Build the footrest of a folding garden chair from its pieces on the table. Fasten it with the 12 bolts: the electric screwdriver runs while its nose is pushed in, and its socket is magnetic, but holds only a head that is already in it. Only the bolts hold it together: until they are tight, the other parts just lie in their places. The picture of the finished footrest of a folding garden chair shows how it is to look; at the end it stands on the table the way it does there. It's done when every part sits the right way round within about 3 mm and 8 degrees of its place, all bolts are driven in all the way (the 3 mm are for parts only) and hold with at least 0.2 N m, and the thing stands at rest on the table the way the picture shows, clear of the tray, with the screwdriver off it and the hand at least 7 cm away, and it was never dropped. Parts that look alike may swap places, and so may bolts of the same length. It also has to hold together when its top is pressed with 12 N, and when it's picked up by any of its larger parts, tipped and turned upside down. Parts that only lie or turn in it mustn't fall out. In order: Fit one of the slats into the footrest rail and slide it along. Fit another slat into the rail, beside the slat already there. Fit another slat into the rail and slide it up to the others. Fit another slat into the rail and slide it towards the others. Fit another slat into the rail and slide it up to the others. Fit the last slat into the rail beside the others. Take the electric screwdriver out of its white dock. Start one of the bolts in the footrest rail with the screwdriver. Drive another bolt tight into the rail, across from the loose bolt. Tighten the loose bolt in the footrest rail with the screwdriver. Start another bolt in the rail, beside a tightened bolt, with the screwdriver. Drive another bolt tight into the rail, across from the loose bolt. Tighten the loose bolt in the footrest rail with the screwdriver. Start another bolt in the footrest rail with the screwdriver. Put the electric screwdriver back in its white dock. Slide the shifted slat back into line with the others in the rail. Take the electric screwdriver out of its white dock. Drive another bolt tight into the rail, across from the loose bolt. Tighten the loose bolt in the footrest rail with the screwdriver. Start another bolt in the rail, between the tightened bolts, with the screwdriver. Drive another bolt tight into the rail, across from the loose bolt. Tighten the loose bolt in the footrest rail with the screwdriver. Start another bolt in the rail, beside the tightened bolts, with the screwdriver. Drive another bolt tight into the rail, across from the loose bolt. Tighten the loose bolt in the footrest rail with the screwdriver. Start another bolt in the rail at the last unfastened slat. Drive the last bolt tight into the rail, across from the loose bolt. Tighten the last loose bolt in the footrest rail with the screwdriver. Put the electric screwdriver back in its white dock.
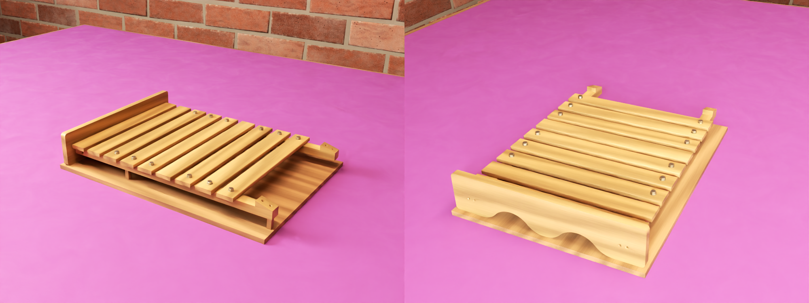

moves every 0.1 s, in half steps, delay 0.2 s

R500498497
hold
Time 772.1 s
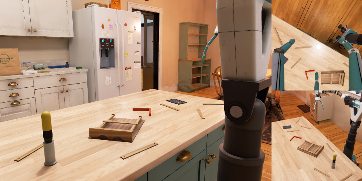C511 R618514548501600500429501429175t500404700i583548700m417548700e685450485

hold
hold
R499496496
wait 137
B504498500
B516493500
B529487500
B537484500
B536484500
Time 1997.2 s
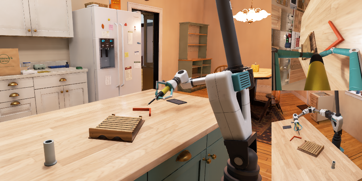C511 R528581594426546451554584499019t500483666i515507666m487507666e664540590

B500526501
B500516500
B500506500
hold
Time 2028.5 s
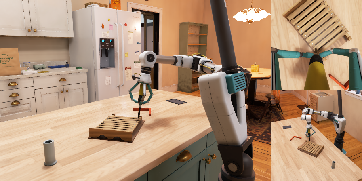C511 R503581543482598489487509599020t500483666i513507666m485507666e598519583

hold
Rt500522485
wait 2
Rt500523484
R499496496
hold
R496498495t500522485
R496498495
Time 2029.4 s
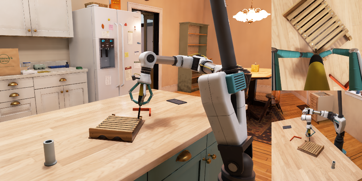C511 R503581543482598489488509599020t500483666i513507666m485507666e598520583

R496498495
R498498494
R494498492505500496500
R491496492508500491500i480487484
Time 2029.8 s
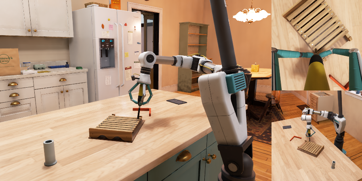C511 R502581543482598489487509599020t500483666i513507666m485507666e597520583

R488494489511500486500t500523484
R487496487515500483500
R487496487515500483500t500522485
R487496487515500483500
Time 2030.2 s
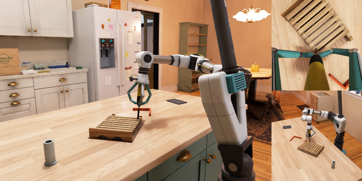C511 R501582542489599493488505599020t500483666i513507666m485507666e590517581

hold
R495498494t500523484
R500498497503500497500
hold
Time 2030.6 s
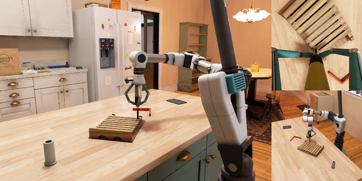C511 R500582541496600500488500599020t500483666i513507666m485507666e583514578

Rt500522485
hold
Rm525483478
hold
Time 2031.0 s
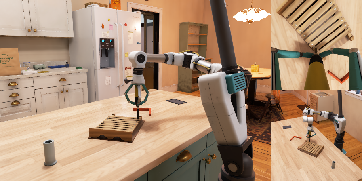C511 R500582541497600500488500599020t500483666i513506666m485507666e583514578

hold
R500500497
R500502497500502500500
hold
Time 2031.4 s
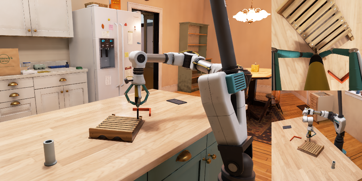C511 R500582541497600500488500599020t500483666i513506666m485507666e583514578

R500504497t500523484
hold
R500504497t500522485
Ri480487485
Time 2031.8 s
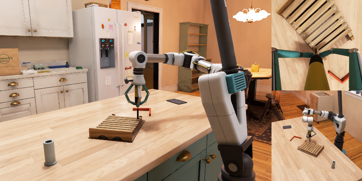C511 R500582541497600500489500599020t500483666i513507666m485507666e583514578

R500504497500502500500
Rt500523484
hold
hold
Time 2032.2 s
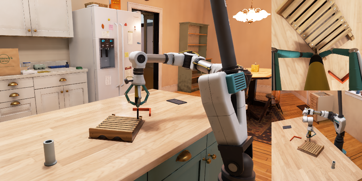C511 R500582541497600500489500599020t500483666i513506666m485507665e583514578

R499504498t500522485
R500504497502502499500
Rm526482478
Rt500523484
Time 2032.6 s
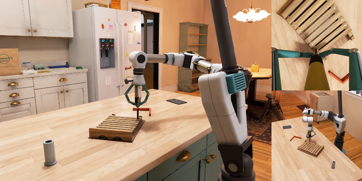C511 R500582541497600500490500599020t500483666i513506666m485507665e583515578

R500502497500502500500i480488485
R500504497t500522485
hold
Rt500523484
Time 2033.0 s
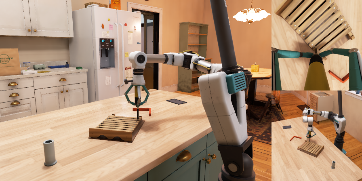C511 R500582541497600500491500600020t500483666i513507666m485507666e582514578

hold
R500502497501502502500
Rt500522485
R500504497
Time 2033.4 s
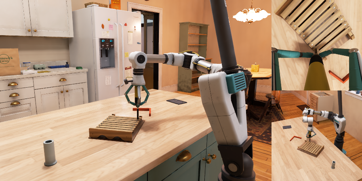C511 R500583541497600500492500600020t500483666i513507666m485507666e582515578

hold
R499504498500502500500t500523484i481488485
hold
hold
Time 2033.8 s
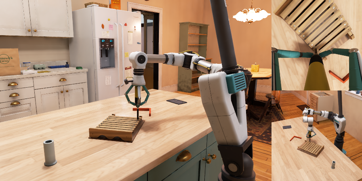C511 R500583541496600500492499600020t500483666i513507666m485507666e583515578

Rt500522485
R500504497
R500504497500502500500
Rt500523484
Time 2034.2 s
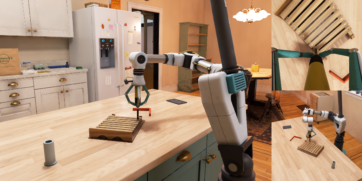C511 R500583541496600500493500600020t500483666i513507666m485507666e583515578

hold
hold
Rt500522485
R499504498500502500500i481488486
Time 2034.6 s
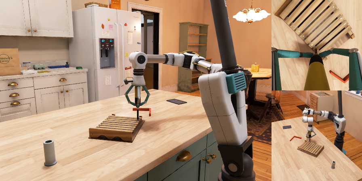C511 R500583541496600500494500600020t500483666i513507666m485507666e583515578

hold
R500496497500500500500i479490486m524480478
Ri478492486
hold
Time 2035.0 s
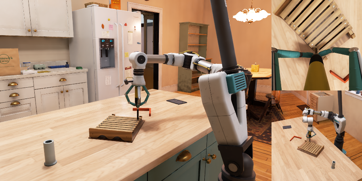C511 R500583541497600500494500600020t500483666i515505666m487509665e583515578

Rt500523484
Rm524479478
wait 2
R499498498t500522485
Ri479491486
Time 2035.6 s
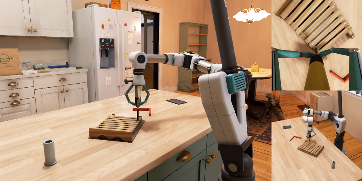C511 R500583541497600500494500600020t500483666i515505666m487509666e583515578

R499496498
Ri479492486
Rm523478478
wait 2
Rm523479478
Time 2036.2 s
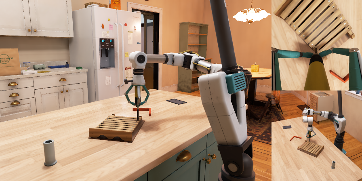C511 R500582541497600500494500600020t500483666i514506666m486508666e583515578

hold
hold
Ri479492486
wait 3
R500500497
R500504497m523478478
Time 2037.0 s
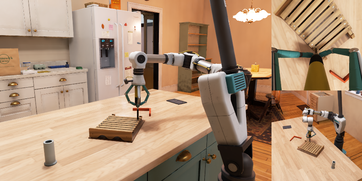C511 R500582541497600500494500600020t500483666i514506666m486508666e583515578

R500506497
R500508497
R500506497500502500500i479493486
hold
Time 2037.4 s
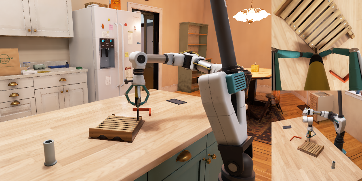C511 R500583541497600500494500600020t500483666i514506666m486508666e583515578

Rm522478478
R500496497500500500500t500523484m522477478
hold
Rm522479479
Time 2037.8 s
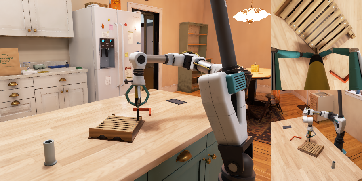C511 R500583541497600499494500600020t500483666i514507666m486508666e583515579

R500500497
Rm522478479
Rm523478478
hold
R500498497t500522485m522478479
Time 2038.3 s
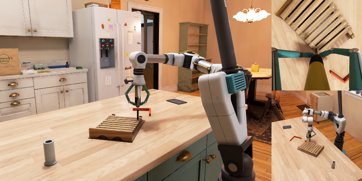C511 R500583541497600499494500600020t500483666i514507666m486508666e583515578

hold
Rt500523484
hold
hold
Rt500522485
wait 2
Rt500523484
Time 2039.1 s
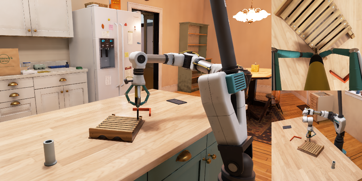C511 R500582541497600499494500600020t500483666i514507666m485507666e583515579

R500496497
hold
Rt500522485
Rm523479478
hold
Rt500523484
hold
Rt500522485i480492487
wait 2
R500496500497500497500t500523484
R497496505492500493500
R493498508487500490500t500522485
R492498509484500490500
R492498509483500488500
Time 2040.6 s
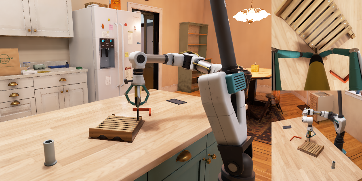C511 R500582542499600497494503600020t500483666i514507666m485507666e582516578

R493498511483500488500
R492500509483500488500t500523484
R492500509484500490500
R492500509484500490500t500522485
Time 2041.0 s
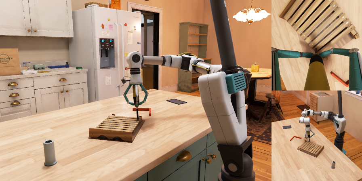C511 R499583543504599488494512599020t500483666i514507666m485507666e580518578

R490500510484500490500
R490500510484500487500m523479479
R490502510486500489500i481492487
R492502509486500489500
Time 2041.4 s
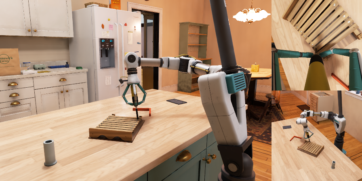C511 R498583545511597477495524597020t500483666i513507666m485507666e576522577

R493502508484500490500m523479478
R493502511484500490500
R492502509484500490500
R495498507489500493500m524479478
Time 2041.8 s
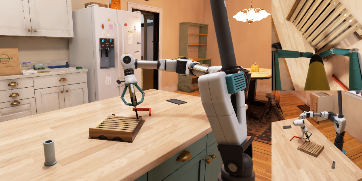C511 R497583546518593468497533594020t500483666i513507666m485507666e572525575

R497494503m523480479
R501486502499500498500i481491487
R504482502
R506478508m524479478
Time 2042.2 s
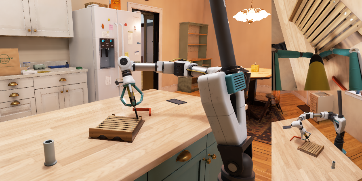C511 R496584547522590462499539592020t500483666i513507666m485507666e570526574

R509476511
R508478509
Rm523480479
hold
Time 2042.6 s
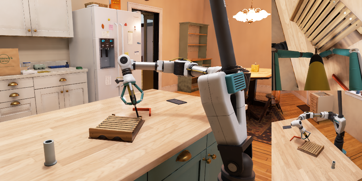C511 R497581549522590462499540592020t500483666i513507666m485507666e571525575

Rm524480478
hold
hold
R500496497
hold
Ri482491487
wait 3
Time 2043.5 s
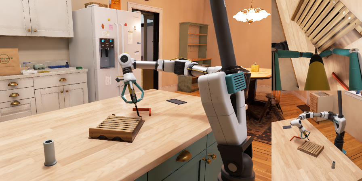C511 R498580549522590462499540592020t500483666i514507666m485507666e571524574

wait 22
Ri482490487
hold
hold
hold
hold
hold
hold
hold
hold
hold
hold
R502494496504500502500
R505488491511500507500
R509478482520500512500
R516472472532500520500
